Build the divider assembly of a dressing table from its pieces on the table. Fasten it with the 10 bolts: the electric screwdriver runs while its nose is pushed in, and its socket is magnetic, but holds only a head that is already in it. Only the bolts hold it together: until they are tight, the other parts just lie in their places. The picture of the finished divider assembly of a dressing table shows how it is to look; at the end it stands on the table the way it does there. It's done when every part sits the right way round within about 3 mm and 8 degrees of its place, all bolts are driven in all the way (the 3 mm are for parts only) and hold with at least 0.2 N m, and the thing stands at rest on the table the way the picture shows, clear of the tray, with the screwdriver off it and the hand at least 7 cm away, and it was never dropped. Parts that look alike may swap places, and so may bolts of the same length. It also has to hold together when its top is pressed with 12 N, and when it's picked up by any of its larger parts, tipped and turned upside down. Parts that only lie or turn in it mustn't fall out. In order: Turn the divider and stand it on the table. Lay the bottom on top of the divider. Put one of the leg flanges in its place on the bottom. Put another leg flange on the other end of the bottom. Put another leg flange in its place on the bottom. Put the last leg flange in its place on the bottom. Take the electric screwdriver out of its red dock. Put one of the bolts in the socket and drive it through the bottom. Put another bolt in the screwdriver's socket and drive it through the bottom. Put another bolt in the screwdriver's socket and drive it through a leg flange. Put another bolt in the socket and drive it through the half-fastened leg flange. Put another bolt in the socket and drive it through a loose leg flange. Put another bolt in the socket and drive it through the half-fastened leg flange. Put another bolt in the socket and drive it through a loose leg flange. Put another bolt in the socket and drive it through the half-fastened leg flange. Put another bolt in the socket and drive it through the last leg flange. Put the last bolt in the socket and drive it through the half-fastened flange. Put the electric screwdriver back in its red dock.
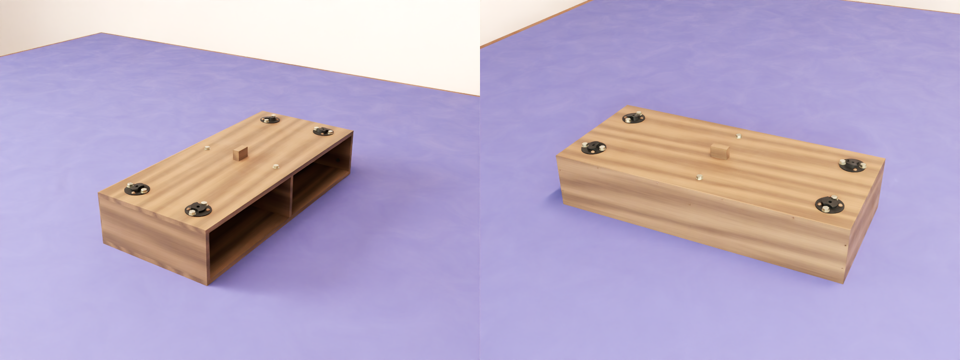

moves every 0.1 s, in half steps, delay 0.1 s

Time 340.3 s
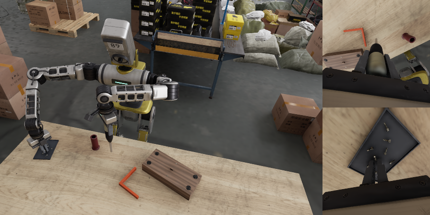C540 R347768446506600495562500578007e333677510 L455687420499600500443499582036e522640444

R501476502
R500484500
hold
hold
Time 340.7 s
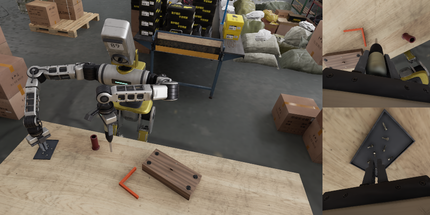C540 R347764446506600495562500579007e333676512 L455687420499600500443499582036e522640444

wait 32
R498502501
R495514504 L500496500
R494526506
R495528504 L499494503
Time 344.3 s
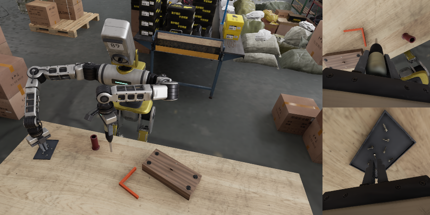C540 R347766447506600496562500579007e333676512 L455687420499600500443499582036e522640444

R498522501
L500496500
R501506502500502500493 L501496497
L499496498
